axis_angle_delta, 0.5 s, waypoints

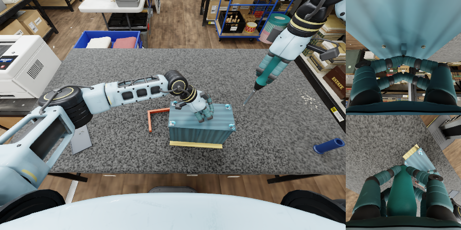R 454 -289 1157, 2 0 -100, -71 71 -1, 8, tips 21 -12 128, 19 13 129, -19 7 128, -19 -9 128. L 438 -156 968, -4 -67 -74, 100 -7 0, 0, tips 19 6 109, 19 -6 109, -19 -6 109, -19 6 109. Base. Head 0 58. Camera 124 -2 1456, 53 0 -85, 0 -100 0

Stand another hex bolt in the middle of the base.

right position: 0.0 0.0 0.1; gripper: 0.0; thumb: -0.2 2.1 -1.2; index: 0.0 -3.4 -2.2; middle: 0.0 -2.8 -2.1; ring: 0.0 3.0 -2.1
left position: 0.0 0.0 0.0; gripper: 0.4; thumb: 0.0 0.4 0.0; index: 0.0 -0.4 0.0; middle: 0.0 -0.4 0.0; ring: 0.0 0.4 0.0
base: 0.0 0.0 0.0
